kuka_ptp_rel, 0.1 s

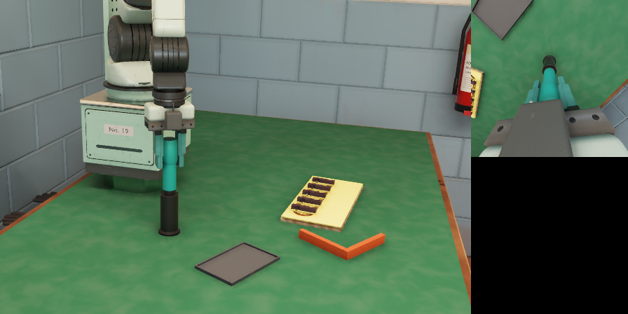R joints 50 26 -5 140 11 14 -8, 180 -282 164, 1 0 -100, -84 -54 -1, 34. Camera 577 -1385 552, -21 93 -31, 97 24 4

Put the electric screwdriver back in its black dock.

PTP_REL {A1 0.16, A2 0.07, A3 0.15, A4 -0.01, A5 0.08, A6 -0.05, A7 -0.10}
GRIP(62.1)
